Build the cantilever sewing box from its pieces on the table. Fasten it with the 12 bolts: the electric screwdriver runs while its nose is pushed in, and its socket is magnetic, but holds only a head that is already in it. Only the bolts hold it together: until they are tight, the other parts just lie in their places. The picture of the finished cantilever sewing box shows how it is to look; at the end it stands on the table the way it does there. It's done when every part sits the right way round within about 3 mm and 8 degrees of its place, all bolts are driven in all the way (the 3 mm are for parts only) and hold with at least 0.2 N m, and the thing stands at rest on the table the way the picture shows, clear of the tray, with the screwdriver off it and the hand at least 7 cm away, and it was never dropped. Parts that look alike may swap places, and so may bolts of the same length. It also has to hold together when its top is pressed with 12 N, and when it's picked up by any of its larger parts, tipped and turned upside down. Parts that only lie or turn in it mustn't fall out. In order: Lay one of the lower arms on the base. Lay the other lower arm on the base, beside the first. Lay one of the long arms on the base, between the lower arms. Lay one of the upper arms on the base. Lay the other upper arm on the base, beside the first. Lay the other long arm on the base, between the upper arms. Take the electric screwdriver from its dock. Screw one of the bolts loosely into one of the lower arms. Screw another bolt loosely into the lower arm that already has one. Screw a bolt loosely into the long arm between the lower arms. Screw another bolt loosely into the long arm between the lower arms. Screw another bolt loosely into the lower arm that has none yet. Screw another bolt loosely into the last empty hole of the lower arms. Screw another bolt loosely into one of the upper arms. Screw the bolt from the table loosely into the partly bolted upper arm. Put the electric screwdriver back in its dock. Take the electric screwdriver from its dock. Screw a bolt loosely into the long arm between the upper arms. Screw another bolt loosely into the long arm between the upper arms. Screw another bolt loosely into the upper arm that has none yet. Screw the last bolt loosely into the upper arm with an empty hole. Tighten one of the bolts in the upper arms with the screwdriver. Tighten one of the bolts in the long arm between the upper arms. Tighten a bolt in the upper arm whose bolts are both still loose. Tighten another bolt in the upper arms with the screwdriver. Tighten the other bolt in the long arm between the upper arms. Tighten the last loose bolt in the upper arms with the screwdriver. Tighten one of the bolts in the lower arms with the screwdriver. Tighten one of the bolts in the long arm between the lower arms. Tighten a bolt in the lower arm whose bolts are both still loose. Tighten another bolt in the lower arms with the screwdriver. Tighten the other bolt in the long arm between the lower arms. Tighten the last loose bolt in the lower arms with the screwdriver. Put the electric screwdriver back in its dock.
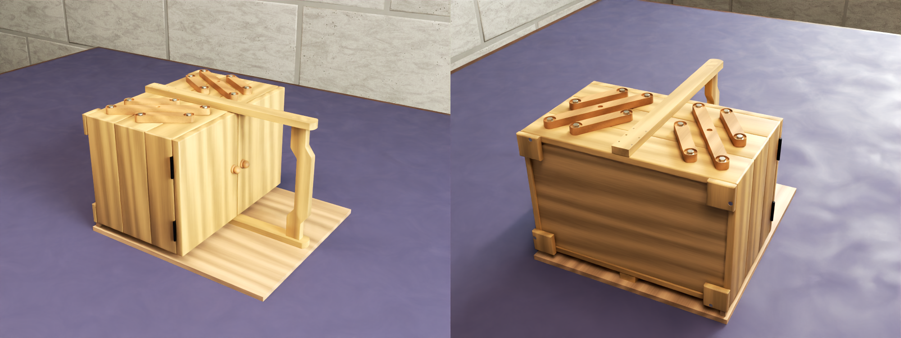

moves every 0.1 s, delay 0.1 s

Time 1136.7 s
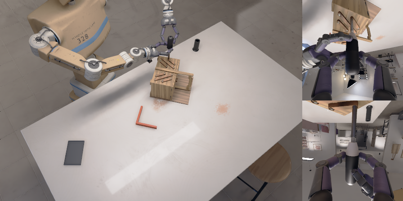C557 R528774521587519546453497588028t500476645i500521645e423748456 L529764523511574434598501517028t500522645i500477646e499715619

R498499500
hold
hold
hold
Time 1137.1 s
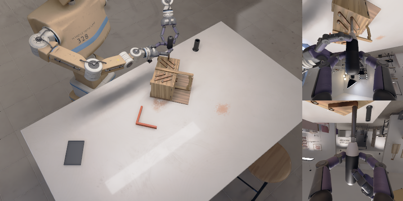C557 R528774521587519546453497588028t500476645i500521645e423748456 L529764523511574434598501517028t500522645i500477646e499715619

hold
hold
hold
R498498499
